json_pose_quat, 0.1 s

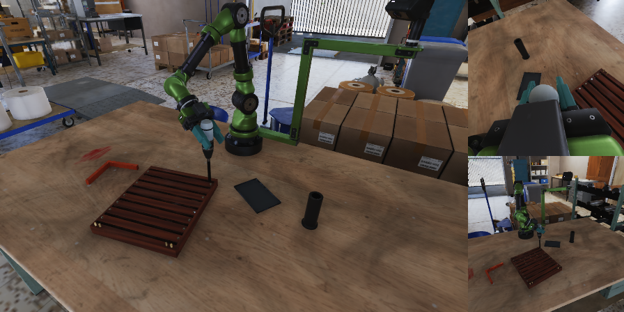R 337 77 213, 22 78 -58, 96 -26 0, 41. Camera 871 459 586, -72 -42 -54, -51 86 1
{"arm": {"position": [0.337, 0.077, 0.213], "rotation": [0.276, -0.707, -0.540, -0.364], "gripper": 0.041}}

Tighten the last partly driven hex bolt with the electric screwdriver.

{"arm": {"position": [0.337, 0.078, 0.209], "rotation": [0.276, -0.707, -0.540, -0.363], "gripper": 0.032}}
